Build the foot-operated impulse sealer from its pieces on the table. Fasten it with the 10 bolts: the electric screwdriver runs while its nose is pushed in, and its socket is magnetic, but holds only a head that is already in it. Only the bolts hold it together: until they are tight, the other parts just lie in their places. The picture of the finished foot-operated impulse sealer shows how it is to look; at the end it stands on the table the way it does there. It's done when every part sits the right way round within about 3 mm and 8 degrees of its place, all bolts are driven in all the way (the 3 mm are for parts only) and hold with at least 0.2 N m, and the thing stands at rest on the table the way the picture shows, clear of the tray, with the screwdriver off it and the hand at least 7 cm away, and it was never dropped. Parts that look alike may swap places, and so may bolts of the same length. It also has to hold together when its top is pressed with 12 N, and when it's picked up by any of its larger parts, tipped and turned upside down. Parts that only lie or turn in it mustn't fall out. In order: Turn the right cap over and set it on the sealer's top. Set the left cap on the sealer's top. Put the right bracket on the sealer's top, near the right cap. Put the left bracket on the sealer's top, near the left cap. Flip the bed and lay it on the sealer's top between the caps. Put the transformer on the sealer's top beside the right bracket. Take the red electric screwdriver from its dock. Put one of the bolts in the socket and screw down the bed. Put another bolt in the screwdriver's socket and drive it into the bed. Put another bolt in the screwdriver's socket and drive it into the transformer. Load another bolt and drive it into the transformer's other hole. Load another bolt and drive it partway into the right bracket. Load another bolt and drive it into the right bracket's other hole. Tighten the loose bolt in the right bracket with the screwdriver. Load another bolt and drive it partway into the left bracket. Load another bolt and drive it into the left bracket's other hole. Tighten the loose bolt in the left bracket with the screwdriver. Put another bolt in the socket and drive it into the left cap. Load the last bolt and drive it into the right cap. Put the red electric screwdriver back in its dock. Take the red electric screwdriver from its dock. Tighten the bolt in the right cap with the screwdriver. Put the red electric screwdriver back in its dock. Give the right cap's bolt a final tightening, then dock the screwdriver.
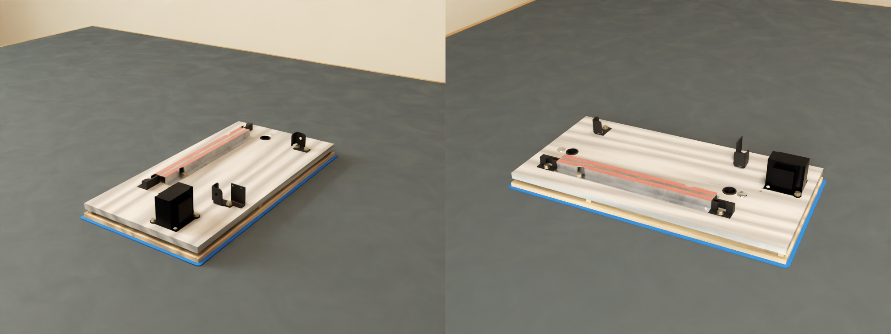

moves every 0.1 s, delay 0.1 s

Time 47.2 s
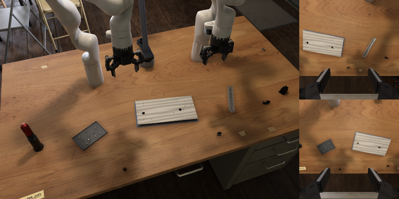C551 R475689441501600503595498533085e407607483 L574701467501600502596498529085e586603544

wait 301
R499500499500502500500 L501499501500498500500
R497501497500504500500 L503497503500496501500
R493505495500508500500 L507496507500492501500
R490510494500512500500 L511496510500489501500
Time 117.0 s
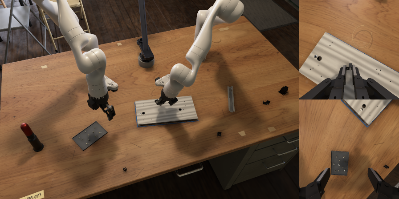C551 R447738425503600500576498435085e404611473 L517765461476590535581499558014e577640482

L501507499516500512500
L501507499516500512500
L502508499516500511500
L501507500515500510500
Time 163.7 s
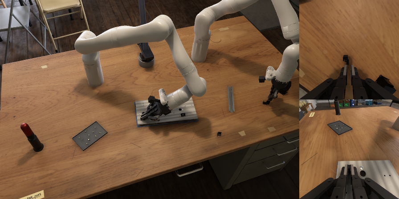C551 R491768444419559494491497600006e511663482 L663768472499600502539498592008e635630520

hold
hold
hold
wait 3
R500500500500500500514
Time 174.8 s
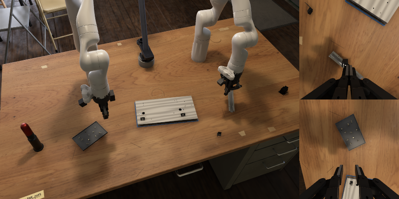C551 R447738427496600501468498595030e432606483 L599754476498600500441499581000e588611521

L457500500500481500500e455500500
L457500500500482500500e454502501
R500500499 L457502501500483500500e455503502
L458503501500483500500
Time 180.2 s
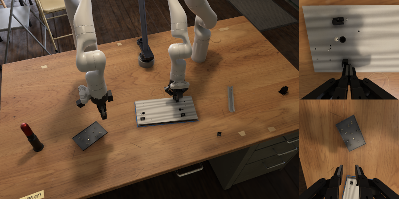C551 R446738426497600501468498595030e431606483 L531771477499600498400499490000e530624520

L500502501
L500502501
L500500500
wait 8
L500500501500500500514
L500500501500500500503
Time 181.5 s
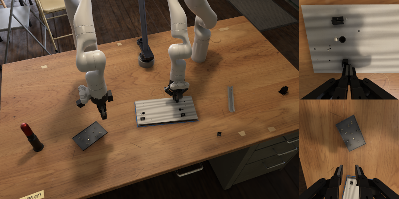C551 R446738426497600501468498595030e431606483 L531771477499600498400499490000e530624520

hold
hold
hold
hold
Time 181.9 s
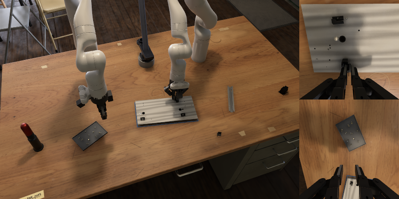C551 R446738426497600501468498595030e431606483 L531771477499600498400499490008e530624520

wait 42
L500499500
L500497500
L500494500
L500490500
L501484499500498500500
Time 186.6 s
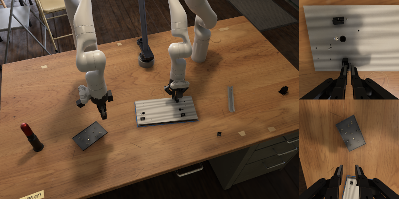C551 R446738426497600501468498595030e431606483 L531769477499600498400499490008e530623521

L504479497500496501500
L509477493501493503500
L514477488502490505500
L520481483502487507500
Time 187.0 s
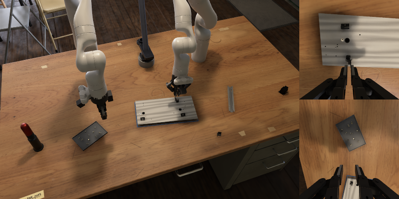C551 R446738426497600501468498595030e431606483 L534760475496600498402496482008e534619525

L525487480503485508500
L529491477503484508500
L530495477504484508500
L530498477504484508500e520510470
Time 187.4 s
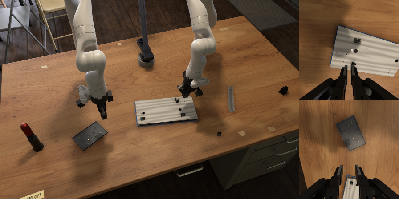C551 R446738426497600501468498595030e431606483 L544754466485599500409487461008e544618518

L531499476505484508500
L531501475505484508500
L531503474505484508500
L529505475506484508500
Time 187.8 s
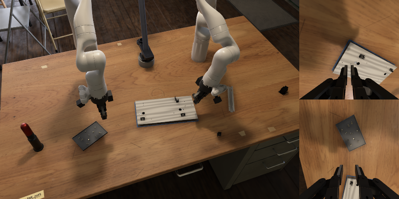C551 R446738426497600501468498595030e431606483 L556754454474597503423481439008e553623505

L530505475507485508500
L531506475507485507500
L531507476507485507500e529529468
L529508476507485508500
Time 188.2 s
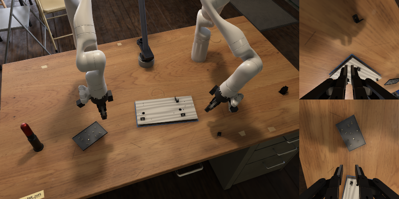C551 R446738426497600501468498595030e431606483 L569755443463593505441481422008e565633490

L528509475508485508500
L526509475508486507500
L525511476509486507500
L523512477509487507500
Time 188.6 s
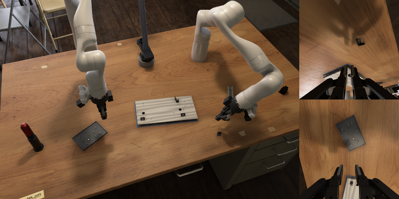C551 R446738426497600501468498595030e431606483 L580759431453588507461487409008e578646478

L520515480508488507500
L514515483507490506500
L511515487506491504500
L505511491504494503500
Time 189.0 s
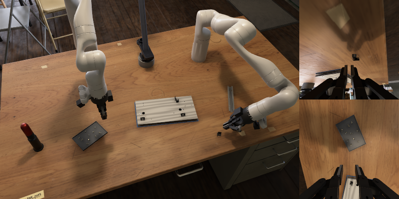C551 R446738426497600501468498595030e431606483 L588764423444582510478496403008e592662470

L502508494502496502500
L501505497
hold
hold
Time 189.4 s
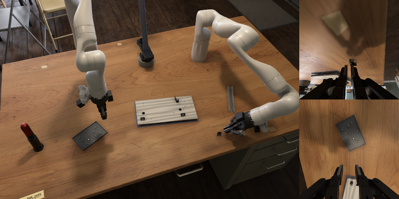C551 R446738426497600501468498595030e431606483 L589768421442581509482499402008e597668468

L500499499500500500500
hold
hold
hold
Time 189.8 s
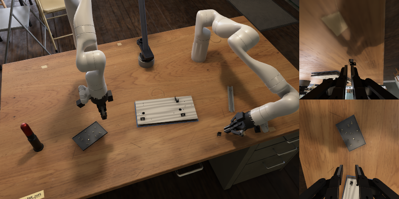C551 R446738426497600501468498595030e431606483 L589767420442581509482499402008e597668468

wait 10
L499501500
L498503500
L496505500
L495507501
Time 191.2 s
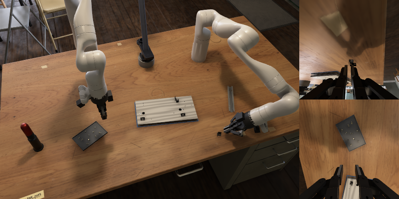C551 R446738426497600501468498595030e431606483 L589768420442581509482499402008e597669468

L494508501e494504497
L493509501
L493508501
L495506500
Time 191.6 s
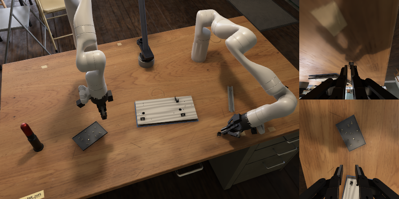C551 R446738426497600501468498595030e431606483 L586772421442581509482499402008e595670467

L498504500499500500500
L499502500
hold
L500500500
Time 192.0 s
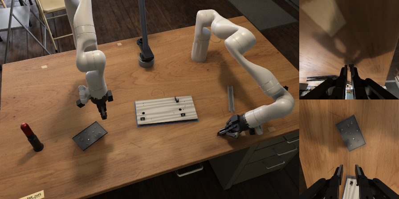C551 R446738426497600501468498595030e431606483 L585773421441581509482498402008e594670467

hold
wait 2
L500500500500500500492
hold
hold
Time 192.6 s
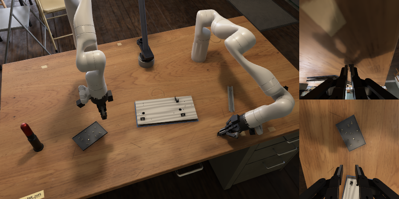C551 R446738426497600501468498595030e431606483 L585773421442581509482498402000e594670467

hold
hold
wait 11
L500498500
L500496500
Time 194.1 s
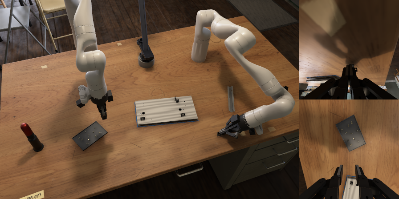C551 R446738426497600501468498595030e431606483 L585773421442581509482498402000e594670467

L499491501498502501500
L498488502496503502500
L495484503492505503500
L491481504489507504500
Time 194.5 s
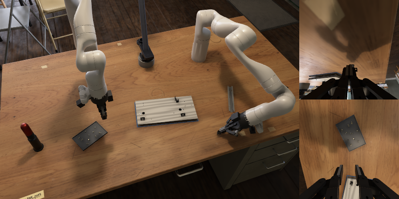C551 R446738426497600501468498595030e431606483 L584769421440580507479493402000e594667468

L486482506487508505500
L484484507485509505500
L482487508485510505500e494478511
L481488508485510504500
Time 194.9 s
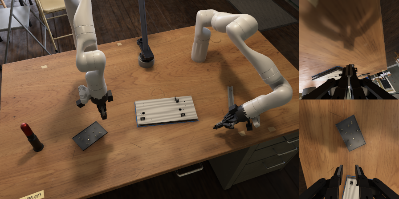C551 R446738426497600501468498595030e431606483 L578761425435576499469472409000e593657473

L479490509484510504500
L479491510484509503500
L479493510484509502500
L479494510484510502500
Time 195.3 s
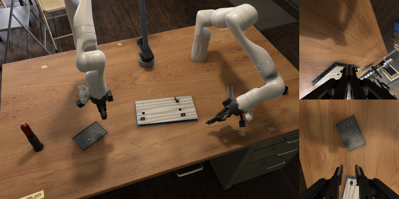C551 R446738426497600501468498595030e431606483 L569757429430571492458450424000e591649477

L478496510484510502500
L478496511484509501500
L478496511484509501500
L478496511484510500500e494489508
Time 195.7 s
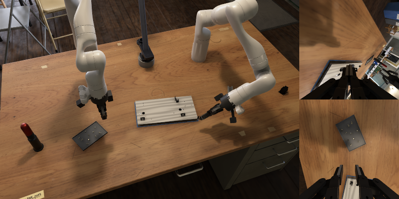C551 R446738426497600501468498595030e431606483 L560755435427566485450433445000e591642482

L477497510484510500500
L477497510484510499500
L478497511485510499500
L478497510485510498500
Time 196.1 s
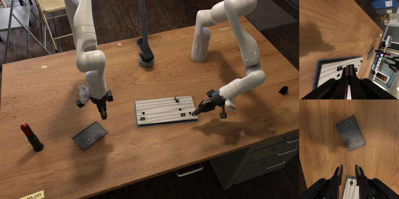C551 R446738426497600501468498595030e431606483 L550754440424563481444423471000e589638485

L477497510485511498500
L477498510485511498500
L477499510485511498500
L477499510485511497500
